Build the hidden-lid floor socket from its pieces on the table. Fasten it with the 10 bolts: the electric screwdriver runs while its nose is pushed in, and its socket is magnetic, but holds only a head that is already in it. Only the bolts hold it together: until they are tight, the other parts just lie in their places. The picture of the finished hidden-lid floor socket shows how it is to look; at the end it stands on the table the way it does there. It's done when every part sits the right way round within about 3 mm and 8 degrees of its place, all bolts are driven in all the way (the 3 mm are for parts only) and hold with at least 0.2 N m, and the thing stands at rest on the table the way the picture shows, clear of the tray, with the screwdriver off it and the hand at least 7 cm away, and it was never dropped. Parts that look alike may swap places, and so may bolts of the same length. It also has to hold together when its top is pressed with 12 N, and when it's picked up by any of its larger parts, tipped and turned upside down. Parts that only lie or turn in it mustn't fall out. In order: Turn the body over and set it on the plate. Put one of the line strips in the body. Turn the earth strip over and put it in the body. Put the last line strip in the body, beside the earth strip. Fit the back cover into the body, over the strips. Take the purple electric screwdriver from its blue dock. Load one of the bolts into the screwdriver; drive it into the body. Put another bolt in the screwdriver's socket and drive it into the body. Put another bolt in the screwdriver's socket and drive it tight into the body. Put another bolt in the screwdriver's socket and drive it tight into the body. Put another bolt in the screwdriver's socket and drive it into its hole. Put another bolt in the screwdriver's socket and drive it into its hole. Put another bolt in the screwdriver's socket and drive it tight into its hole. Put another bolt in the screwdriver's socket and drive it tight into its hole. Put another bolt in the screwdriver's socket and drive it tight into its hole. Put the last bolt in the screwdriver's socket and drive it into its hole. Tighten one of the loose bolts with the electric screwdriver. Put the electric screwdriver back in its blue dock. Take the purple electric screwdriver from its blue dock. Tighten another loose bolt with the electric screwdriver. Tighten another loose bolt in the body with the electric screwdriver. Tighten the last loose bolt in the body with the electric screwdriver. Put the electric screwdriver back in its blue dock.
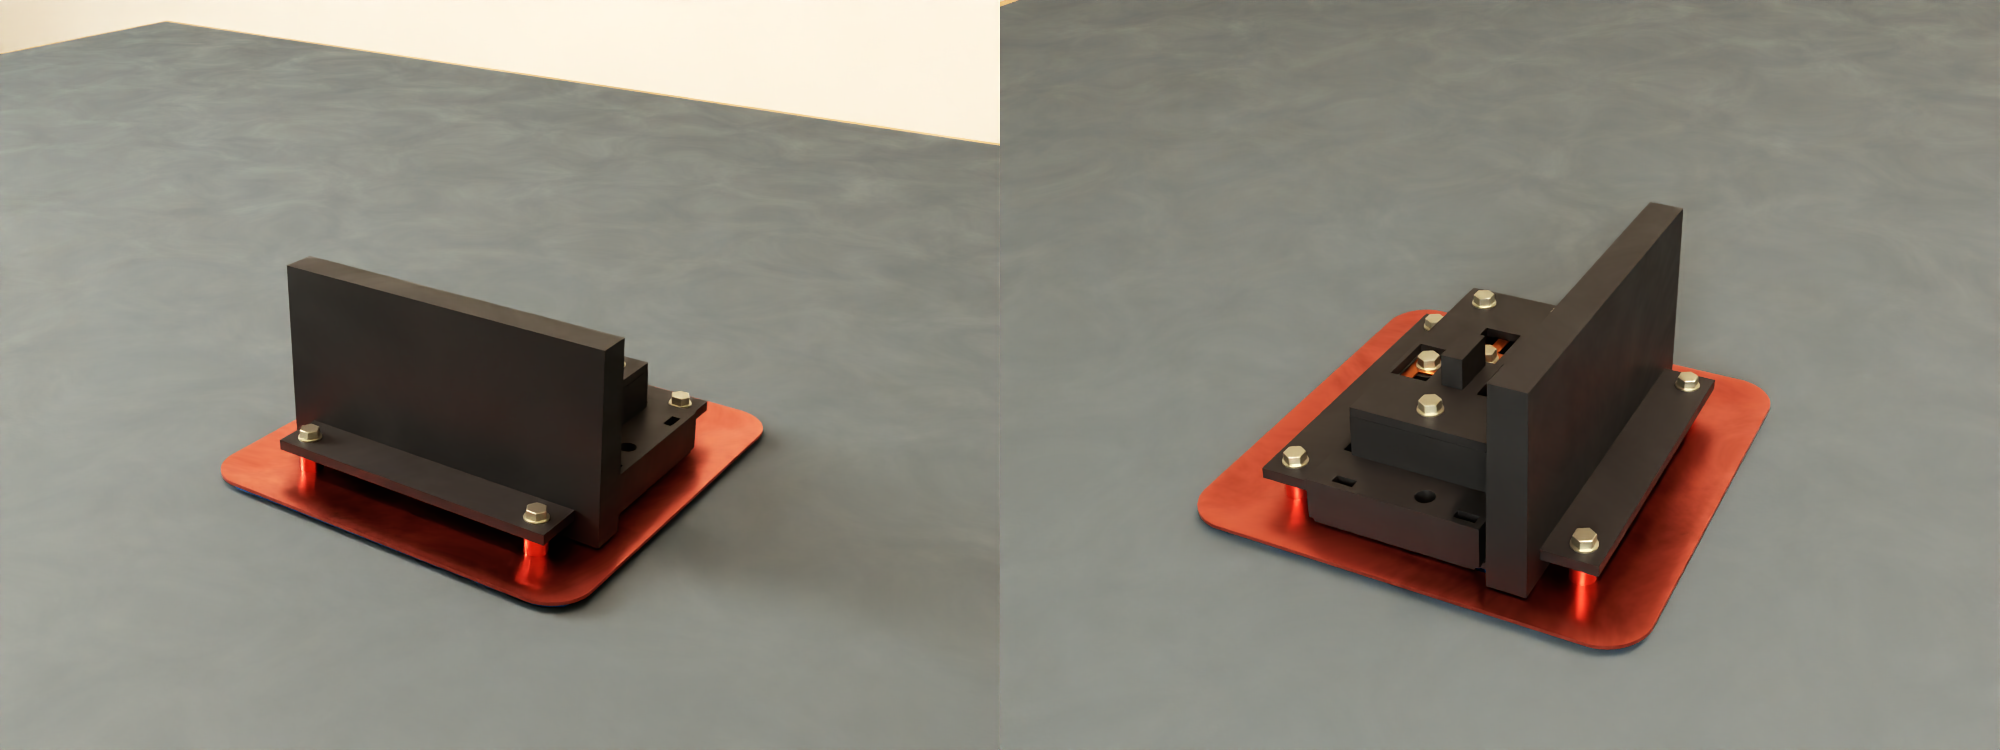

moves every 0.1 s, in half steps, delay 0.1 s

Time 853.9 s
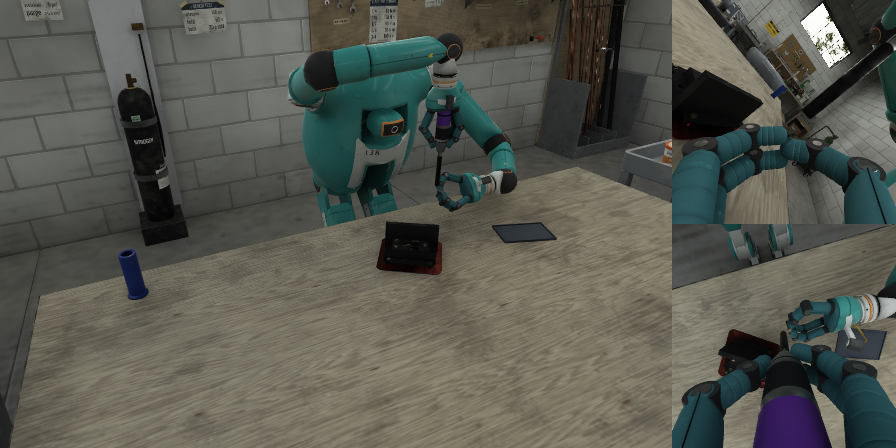C529 R565600543501600507598497521020t500480645i512514646m488520645e491550528 L567639545408497462477425562000t500505629i512494630m488497630e637638641

L489500496496500511500
L486498497495500513500
L488486498496500511500
L490474497498500508500
R500498500 L495478497t500499500
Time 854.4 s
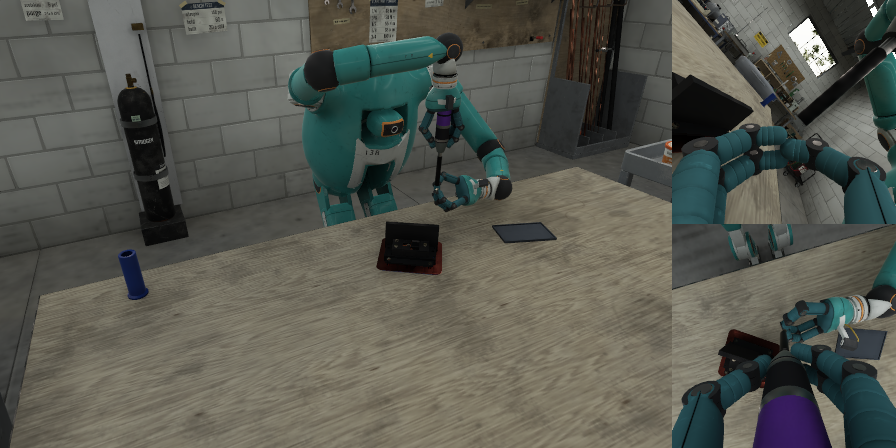C529 R565600543501600507598497521020t500480645i512514646m488520645e491550528 L564637545408486462485425565000t500505629i512494630m488497630e632643640

L498488499
hold
L499496502
L500496500
L502496497i500503498
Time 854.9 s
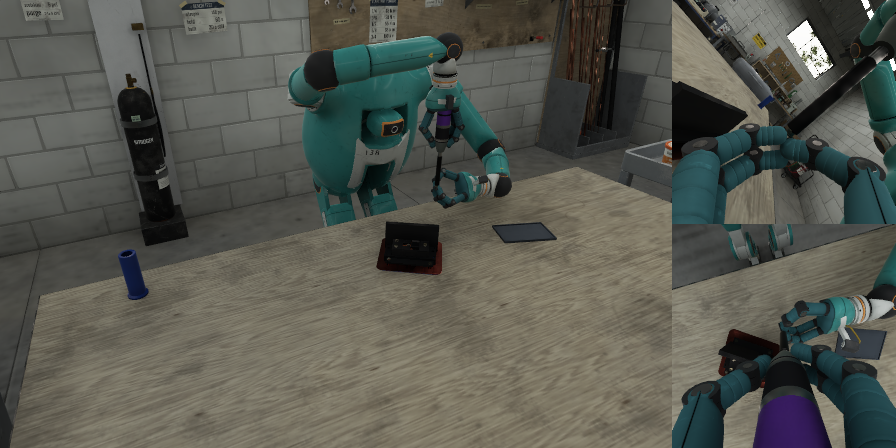C529 R565600543501600507598497521020t500480645i512514646m488520645e491550528 L564635544409485462485425565000t500505629i512494630m488497630e632643640

L499496497
L495498502
L497498505t500498499i500502499
L502498505
L505498503i500503499
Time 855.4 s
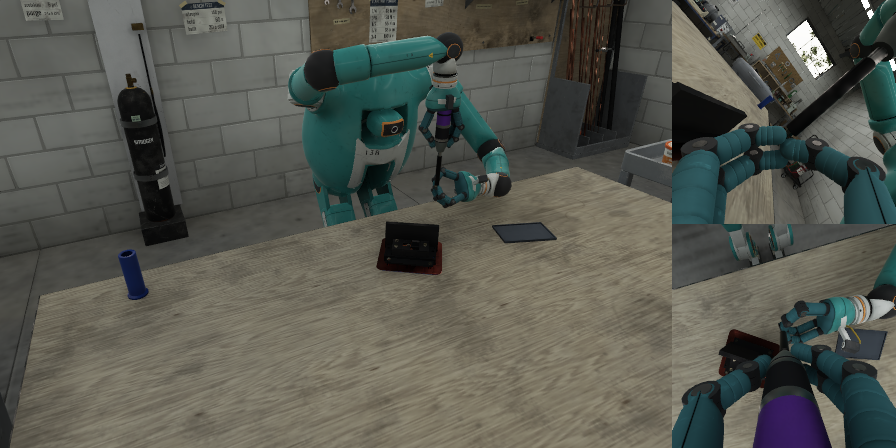C529 R565600543501600507598498521020t500480645i512514646m488520645e491550528 L564634545409485462485425565000t500505629i512493630m488497630e632643640

L504498500t500499499
L501498498
R498500499498498499500 L499498497
R498500499498480499500
R500500500500460500500 L499500502
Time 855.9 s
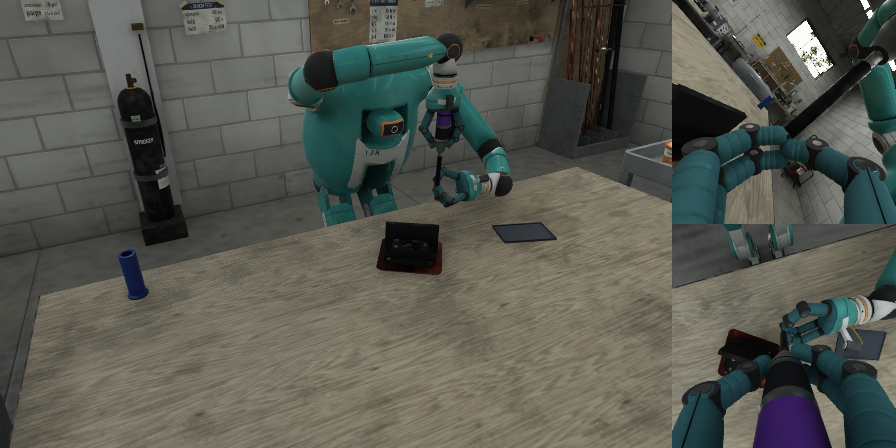C529 R565600543501600507597497524020t500480645i512515646m488520645e491550528 L564634544409485462485425565000t500505629i512494631m488497630e633643640

R500500500500450500500
R500498500497450501500 L499500502
R500498500497450501500
R500498500500450500500
R501498498500450500500
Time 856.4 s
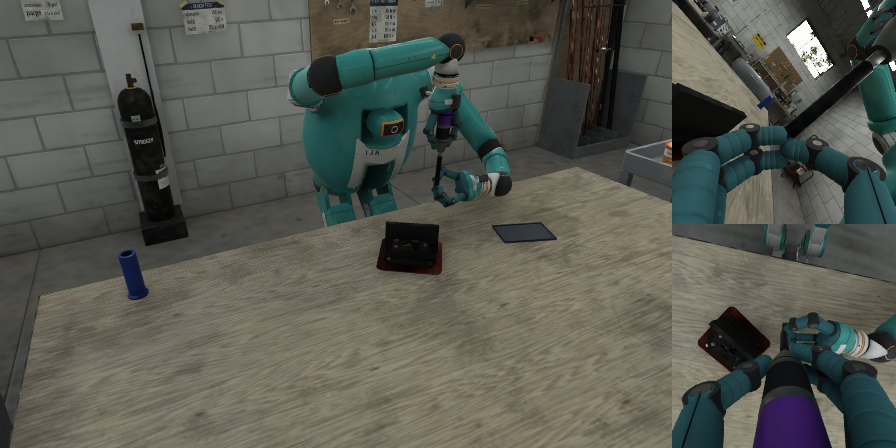C529 R565600543498600507573497568020t500481645i512515646m488520645e493554527 L564634545409485462485425565000t500506629i512494631m488497630e632643640

R501500498497450501500e508500502
R500500500497450501500
R500498500498450499500
R500498500498450499500
R500498500499458502500 L500498500
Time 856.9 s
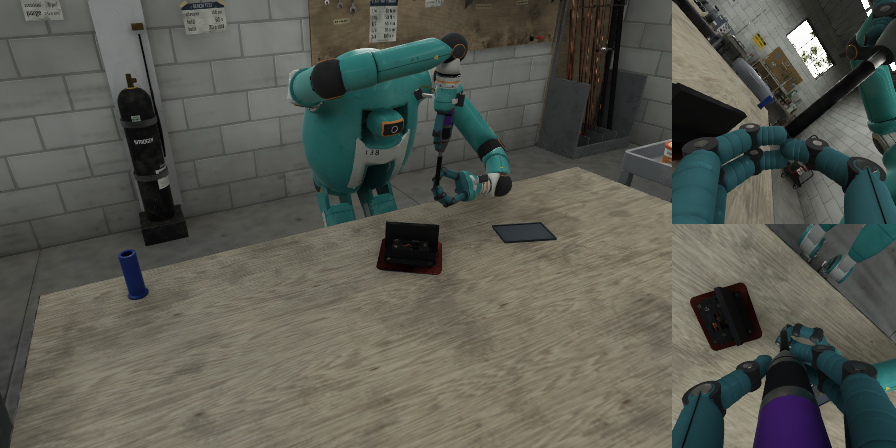C529 R565601543496600505537497593020t500481645i512515646m488520645e495555528 L564634545409485462485425565000t500506629i512494631m488497630e632643640

R500498500499494502500
R500500500497530501500
R497500501497548501500e490488501
R498498499500552500500
R498498499500550500500
